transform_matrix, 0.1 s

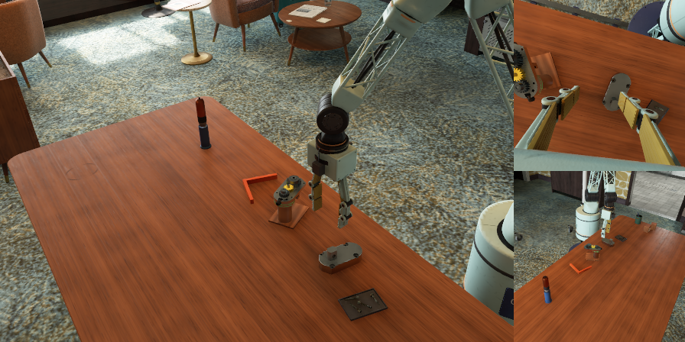R 68 -578 152, -2 -1 -100, 60 80 -2, 95. Base. Camera 1296 -429 1161, -79 -24 -57, -25 97 -6
matrix: -0.797 0.604 -0.020 0.068 0.604 0.797 -0.008 -0.578 0.011 -0.018 -1.000 0.152; gripper: 0.095
base: 0.000 0.000 0.000

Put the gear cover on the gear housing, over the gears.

matrix: -0.724 0.690 -0.001 0.098 0.690 0.724 -0.005 -0.553 -0.003 -0.004 -1.000 0.123
